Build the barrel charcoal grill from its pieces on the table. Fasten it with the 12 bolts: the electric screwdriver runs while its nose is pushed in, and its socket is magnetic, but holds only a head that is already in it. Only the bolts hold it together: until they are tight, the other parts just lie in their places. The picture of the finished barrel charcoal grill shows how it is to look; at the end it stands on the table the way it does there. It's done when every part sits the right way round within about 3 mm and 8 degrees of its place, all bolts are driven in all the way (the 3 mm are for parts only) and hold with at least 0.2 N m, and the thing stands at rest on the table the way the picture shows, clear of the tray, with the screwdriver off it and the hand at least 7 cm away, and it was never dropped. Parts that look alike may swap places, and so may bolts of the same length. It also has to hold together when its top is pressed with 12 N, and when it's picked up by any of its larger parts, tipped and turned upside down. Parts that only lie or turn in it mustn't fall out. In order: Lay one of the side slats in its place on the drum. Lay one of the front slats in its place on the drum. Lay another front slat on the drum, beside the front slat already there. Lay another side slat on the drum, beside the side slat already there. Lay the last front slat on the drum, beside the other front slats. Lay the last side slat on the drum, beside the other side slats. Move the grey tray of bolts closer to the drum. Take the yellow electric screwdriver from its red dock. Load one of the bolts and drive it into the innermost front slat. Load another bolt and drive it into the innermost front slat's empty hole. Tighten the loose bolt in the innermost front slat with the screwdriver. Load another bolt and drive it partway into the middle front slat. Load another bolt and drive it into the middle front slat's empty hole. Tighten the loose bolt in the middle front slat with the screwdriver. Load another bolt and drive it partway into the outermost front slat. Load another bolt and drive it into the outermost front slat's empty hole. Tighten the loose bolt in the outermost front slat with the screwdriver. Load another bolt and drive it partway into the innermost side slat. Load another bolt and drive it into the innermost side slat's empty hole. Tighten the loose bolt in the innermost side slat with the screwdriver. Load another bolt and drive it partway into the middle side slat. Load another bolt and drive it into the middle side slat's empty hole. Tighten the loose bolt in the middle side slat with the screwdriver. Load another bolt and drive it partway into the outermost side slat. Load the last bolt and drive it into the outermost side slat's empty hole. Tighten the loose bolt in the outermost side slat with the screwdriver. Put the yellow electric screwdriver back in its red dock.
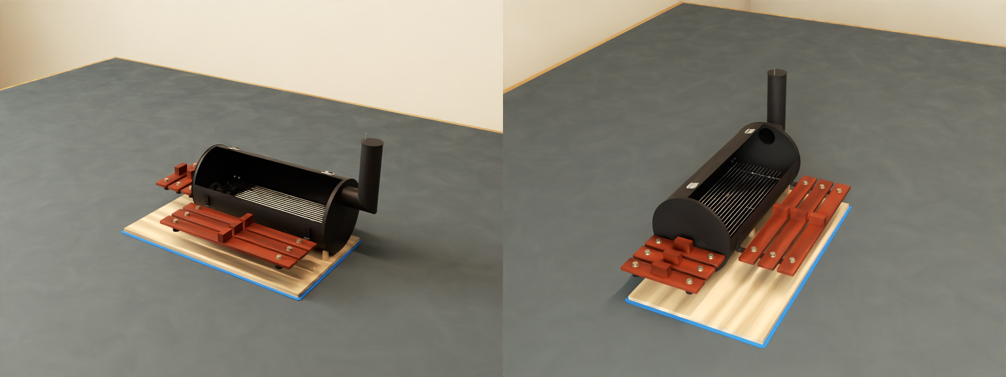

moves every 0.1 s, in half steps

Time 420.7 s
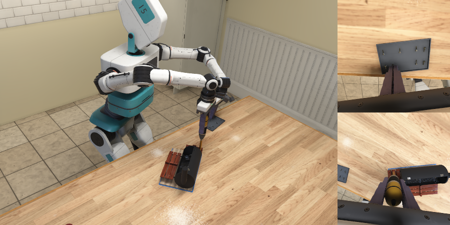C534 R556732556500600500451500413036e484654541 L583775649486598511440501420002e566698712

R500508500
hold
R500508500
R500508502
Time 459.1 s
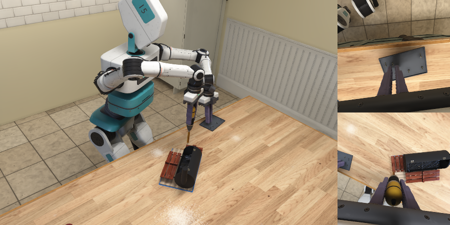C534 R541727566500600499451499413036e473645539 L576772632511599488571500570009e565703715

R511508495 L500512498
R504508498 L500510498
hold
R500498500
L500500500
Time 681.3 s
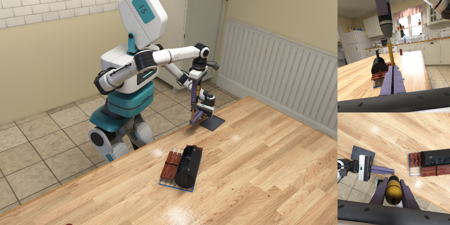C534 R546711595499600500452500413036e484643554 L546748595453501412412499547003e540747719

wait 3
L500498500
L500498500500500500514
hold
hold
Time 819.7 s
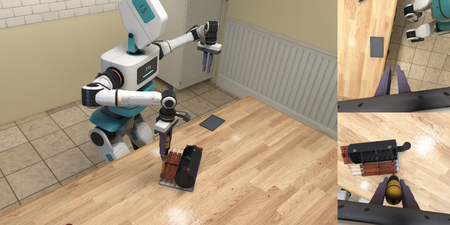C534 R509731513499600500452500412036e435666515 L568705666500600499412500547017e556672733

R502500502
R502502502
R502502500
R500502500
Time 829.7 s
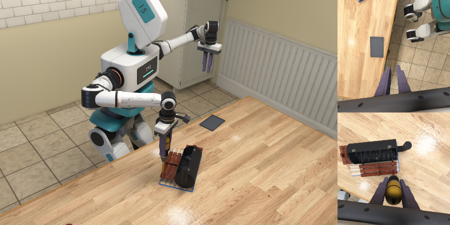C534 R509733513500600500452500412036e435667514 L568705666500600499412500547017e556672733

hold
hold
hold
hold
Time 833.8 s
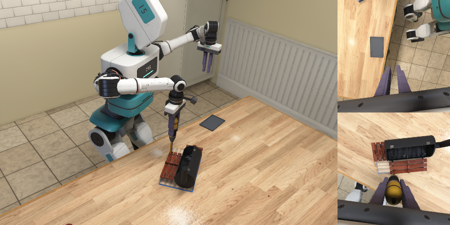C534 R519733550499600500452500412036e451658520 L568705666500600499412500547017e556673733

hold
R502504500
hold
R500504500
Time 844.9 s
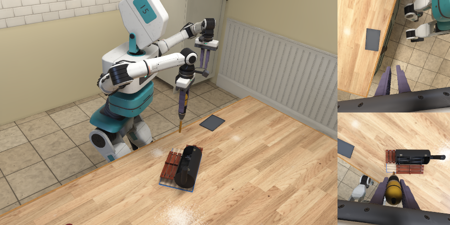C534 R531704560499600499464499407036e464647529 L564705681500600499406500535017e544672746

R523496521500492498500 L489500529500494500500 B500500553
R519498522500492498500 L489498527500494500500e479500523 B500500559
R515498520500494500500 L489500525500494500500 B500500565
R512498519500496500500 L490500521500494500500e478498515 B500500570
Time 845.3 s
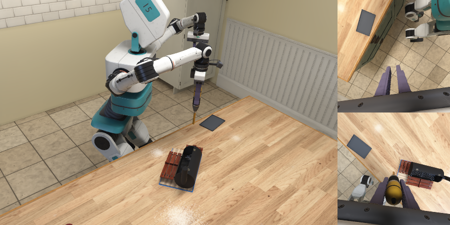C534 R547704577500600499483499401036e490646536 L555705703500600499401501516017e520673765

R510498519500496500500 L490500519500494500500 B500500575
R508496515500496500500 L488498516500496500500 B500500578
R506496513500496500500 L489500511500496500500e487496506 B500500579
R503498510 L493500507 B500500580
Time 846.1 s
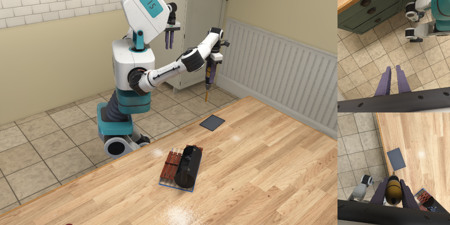C534 R569704638500600499538499407036e538646571 L510705749501600499408501461017e452673784

R499498492 L507500495500502502500 B500500569
R498498486500504500500 L511498493500504502500 B500500563
R500498482500504500500 L515498492500504500500e520500500 B500500557
R502498480500504500500 L517500492500506500500 B500500551
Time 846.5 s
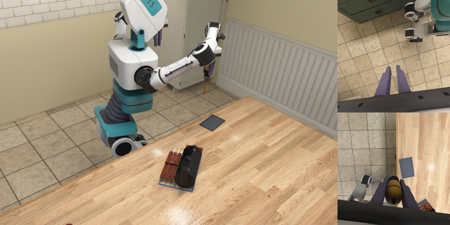C534 R569704656500600499551499414036e551646587 L493705757500600499415500447017e428672781

R501498478500506500500 L521500493500506500500e527502503 B500500543
R503498473500508500500 L525500493502506500500 B500500535
R504498469500508500500 L527500491502506500500e531500504 B500500526
R504498469500506500500 L529498488500508500500 B500500517
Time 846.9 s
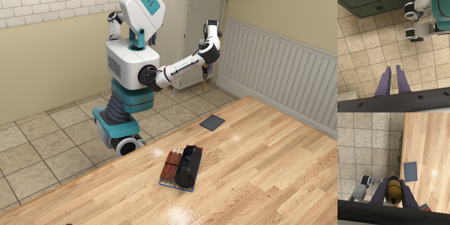C534 R568704666500600499558499419036e557647593 L484705760500600500420500441017e419672779

R504496469500506500500 L531500490500508500500e535500504 B500500508
R506496469500508500500 L529500490500508500500 B496500502
R505498473500508502500 L525500491500506500500 B488500500
R500498480 L513498494 B478500500
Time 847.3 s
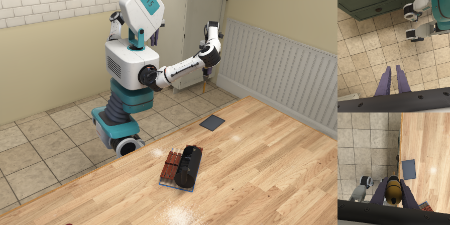C534 R567704660500600499555500416036e556648587 L487705758500600500417500444017e422671778

R497494488500502498500 L505498495500502498500e510506503 B467500500
B457500499
B450500499
B444500500
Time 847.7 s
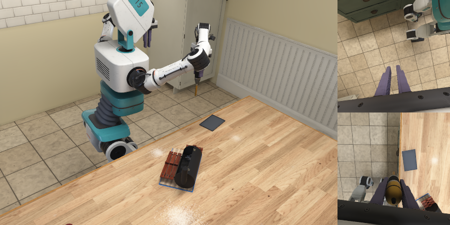C534 R552704649500600499554499416036e541648576 L474705747501600499417500445017e409672769

R498498500 L498500500 B439500500
B436500500
B434500500
B435500499
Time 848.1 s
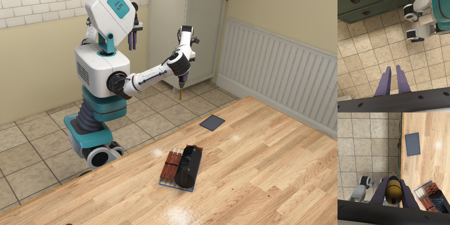C534 R528704633500600499554499416036e517648561 L450705732501600500417500445017e385672753

L500500500 B437500499
B441500500
B447500500
B455500499
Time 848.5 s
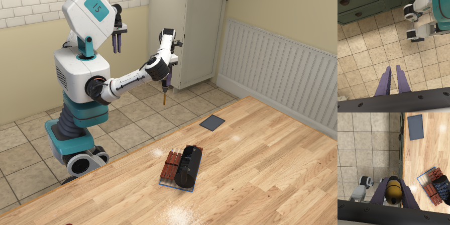C534 R506704619501600499554499416036e495648546 L428705717501600500417501445017e363672739

B463500499
B472500500
B482500500
B492500500
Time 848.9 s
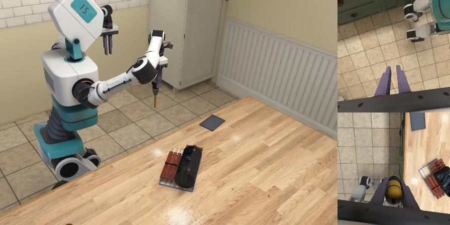C534 R495704611501600500554499416036e484648539 L417705710501600500417501445017e352672732

R502500500 B499500496
R503500494500502502500 L510500499500502500500 B501500488
R502498482500504502500 L519500494500506500500 B500500479
R502496469500506500500 L525500487500508502500 B500500470
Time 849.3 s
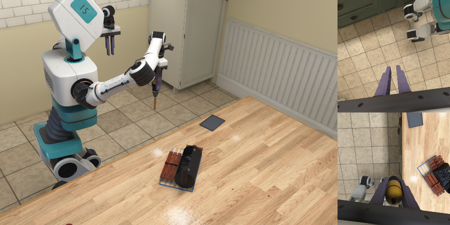C534 R496704606500600499549500413036e481649534 L423705708501600499414501450017e359672732

R502496466500508500500e490502471 L527500487500508500500 B500500461
R500498468500508500500 L529500486500506500500 B499500453
R496498470500508500500 L526498485500506500500 B499500446
R497498472500506500500 L524498483502508500500 B500500440
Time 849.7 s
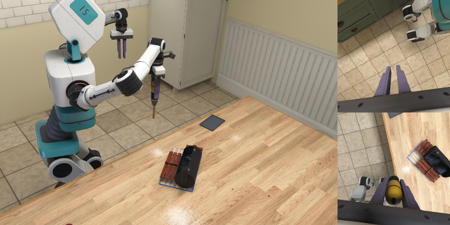C534 R495704585500600500534500406036e468650513 L440705699500600499407500464017e384670732

R497498476500506500500 L522500485502506498500 B500500434
R495496478498506500500 L519502488500504498500 B500500430
R491496479498504500500 L512500486500506500500 B500500426
R494498485500504500500 L511500489 B500500423
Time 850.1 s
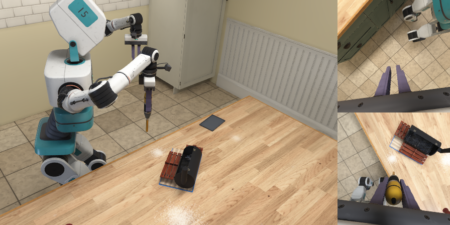C534 R486704553500600499506499400036e446652492 L466705677500600500400500493017e416669725

R495498489500504500500 L509500489500504500500 B500500420
R495496491 L505500491 B500500420
R495496495 L503498496 B500500420
L500500500 B500500422
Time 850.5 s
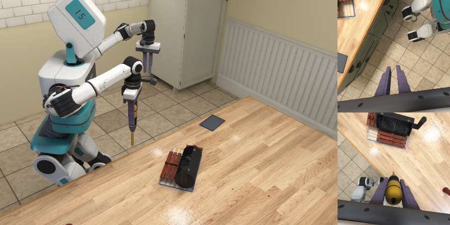C534 R470704526499600500479499402036e416653478 L484705651500600500402500519017e448669710

R502498502 L498500502 B500500424
R505496505 L497500506 B500500428
R507496509500498500500 L495500511500498498500 B500500432
R509498511500496500500 L496500515500496500500 B500500438
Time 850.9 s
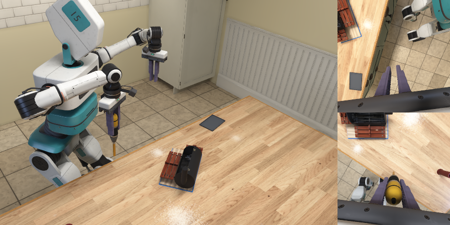C534 R452704508499600500459499409036e389652473 L492705627500600500408500540017e470669693

R514498512500496500500 L496498519500494500500 B500500444
R518498514500496500500 L496500521498494500500 B500500451
R520498516500494500500 L495500525498494500500 B500500459
R520496516500492500500 L495500527500494500500 B500500467
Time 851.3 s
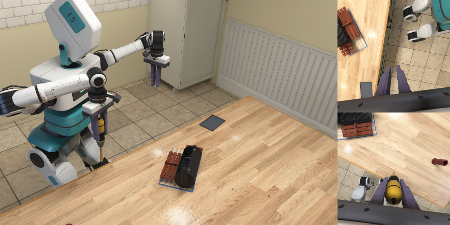C534 R441704500499600500448500414036e373651474 L495705614500600499413500550017e482670682

R522496517500492500500 L495500529500494500500 B500500475
R524498517500494500500 L496500531500492500500 B500500484
R526498519500494500500e526486513 L496500533500492500500
R526496519500492498500 L496500533500492500500
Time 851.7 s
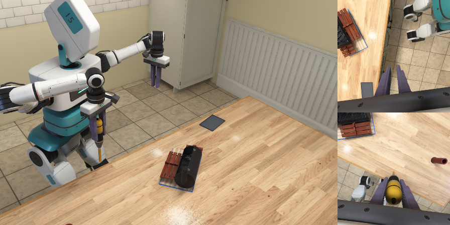C534 R441704500499600500448500414036e372649476 L495705614500600499413501550017e484672682

R522496515498492498500 L497500527500494500500
R513498507 L498500514
R504498502
R500498500502500500500 L498500502
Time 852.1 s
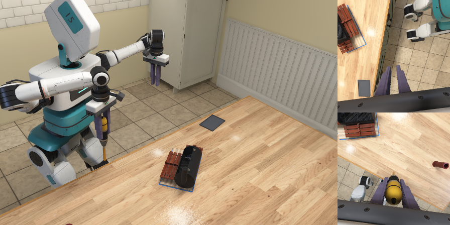C534 R445704502500600499452499412036e375648478 L494705618500600499412501547017e482673685

R500498502
hold
hold
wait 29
R500496500
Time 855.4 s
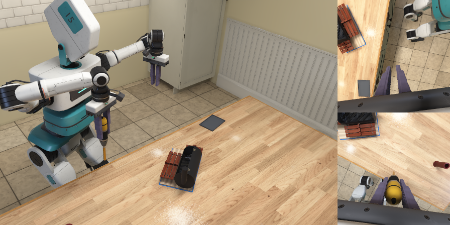C534 R445704502500600500452500412036e375648477 L494705618500600499412501547017e482673685

R498484498
R495468495
R490464469
R484470437
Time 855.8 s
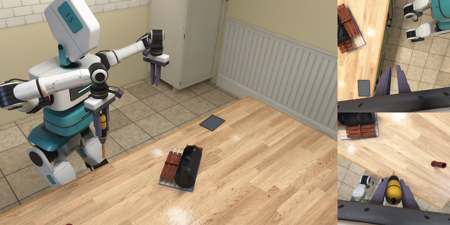C534 R444700501500600500452500412036e374647478 L494705618500600499412501547017e482673685

R477486412
R474500402
R472510401e468524482
R472514403
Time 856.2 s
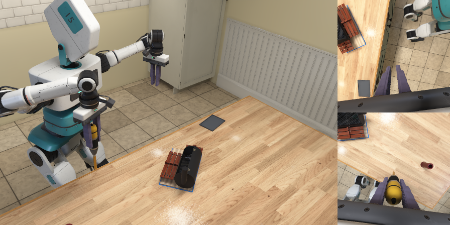C534 R438699479500600501452500412036e367653473 L494705618500600499412501547017e482673685

R472512403498500500500
R472512403
R472516403
R474518404e489514491
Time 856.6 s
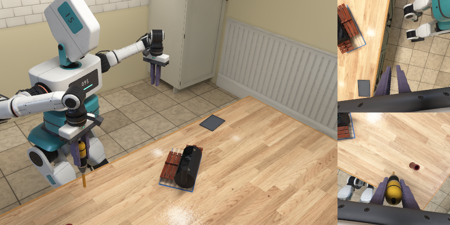C534 R432702457500600500452500412036e363659470 L494705618500600499412501547017e482673685

R474522404
R475524406
R475530408
R479532412
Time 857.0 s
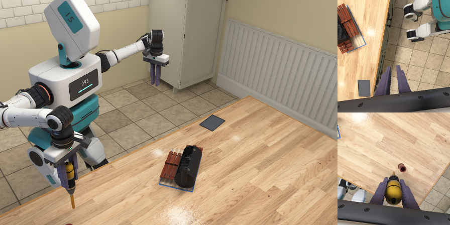C534 R426708436499600501452500412036e362662468 L494705618500600499412501547017e482672685

R486526431
R493516457
R499506478
hold
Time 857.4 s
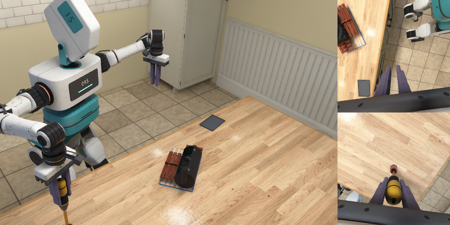C534 R424713425499600500452500412036e365665467 L494705618500600499412501547017e482672685

R502498500498500500500
hold
hold
hold
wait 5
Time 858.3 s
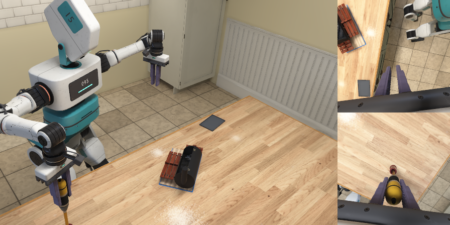C534 R424713425499600499452499412036e365665467 L494705618500600499412501547017e482672685

R500506504
R501522506
R498540504
R498556502
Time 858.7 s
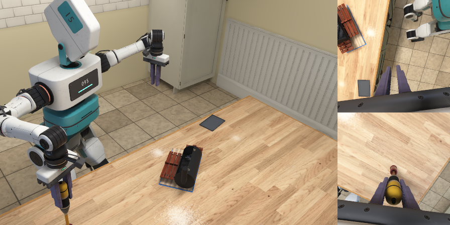C534 R424718426499600499452499412036e363667466 L494705618500600499412501547017e482672685

R500564502e487520493
R502566500
R502558498
R500548498
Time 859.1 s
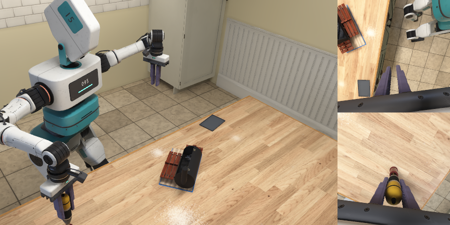C534 R424733425499600499452499412036e361672465 L494705618500600499412501547017e482673685

R500536500
R500526500
R500520500
R500518502
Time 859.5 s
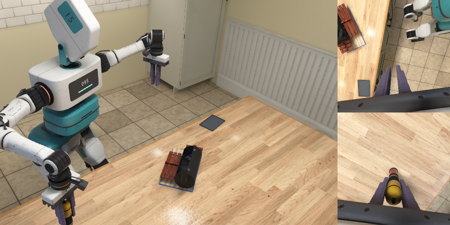C534 R424740425499600499452499412036e361674464 L494705618500600499412501547017e482672685

R498514502
hold
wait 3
R502502500500500498531
hold
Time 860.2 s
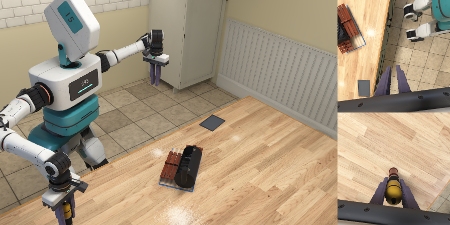C534 R424742426499600499452499412036e360675464 L494705618500600499412501547017e482672685

hold
hold
hold
hold
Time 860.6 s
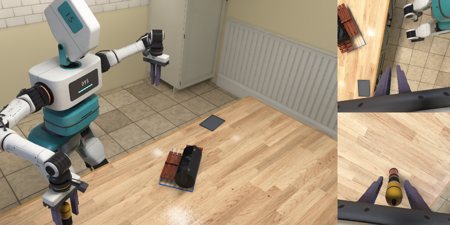C534 R424742426500600499452499412067e360675464 L494705618500600499412501547017e482673685

R500496500
R502480500
R502462500
R500442502
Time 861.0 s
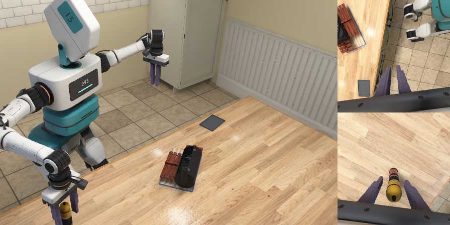C534 R425738426500600499452499412067e360674464 L494705618500600499412501547017e482672685

R496428502e509470509
R496420502
R496418502
R498418502
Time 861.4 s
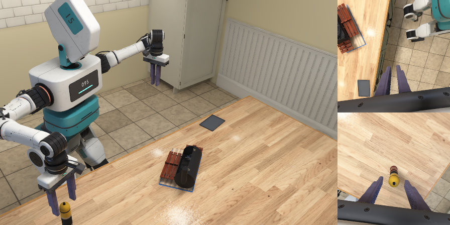C534 R424723426500600499452499412067e362667467 L494705618500600499412501547017e482673685

R500422502
R502436502
R502454500
R502478498
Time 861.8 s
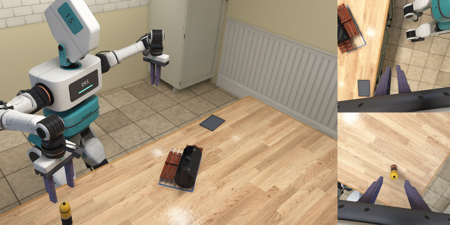C534 R424706426500600499452499413067e366662469 L494705618500600499412501547017e482673685

hold
R500500500
R500500500
hold
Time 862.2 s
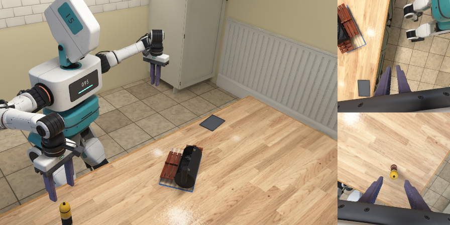C534 R424705426500600499452499412067e367662469 L494705618500600499412501547017e482673685

hold
hold
hold
hold
